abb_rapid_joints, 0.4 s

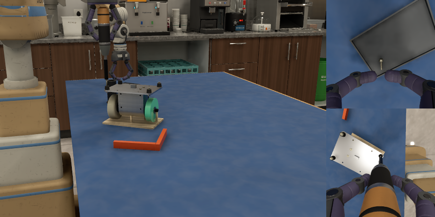R joints 138 50 -125 132 -73 22 -7, 299 -324 1055, 1 1 -100, -99 12 -1, 29, tips 0 -23 146, 0 23 146. L joints 86 11 -125 70 -54 7 -10, 435 191 803, 0 -1 -100, 96 29 0, 11, tips 0 14 130, 0 -13 130. Torso joints 547. Base. Camera 157 -1473 1139, 27 92 -27, 96 -28 0
T_ROB_R: MoveAbsJ [138.0,50.5,-125.5,132.2,-72.7,22.5,-6.7], vmax, fine, tool0;
T_ROB_R: g_MoveTo 29.1;
T_ROB_R: Set_thumb [0.0,-22.8,145.9];
T_ROB_R: Set_index [0.0,22.9,145.9];
T_ROB_L: MoveAbsJ [86.2,11.3,-125.3,70.3,-53.6,7.4,-10.4], vmax, fine, tool0;
T_ROB_L: g_MoveTo 10.8;
T_ROB_L: Set_thumb [0.0,14.2,130.3];
T_ROB_L: Set_index [0.0,-13.2,130.4];
Set_torso [547.0];
Set_base [0.0,0.0,0.0];

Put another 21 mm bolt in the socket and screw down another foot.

T_ROB_R: MoveAbsJ [137.9,50.6,-125.5,132.4,-72.7,22.2,-6.6], vmax, fine, tool0;
T_ROB_R: g_MoveTo 14.3;
T_ROB_R: Set_thumb [0.0,1.4,135.9];
T_ROB_R: Set_index [0.0,-10.9,129.1];
T_ROB_L: Set_index [0.0,-13.6,130.5];
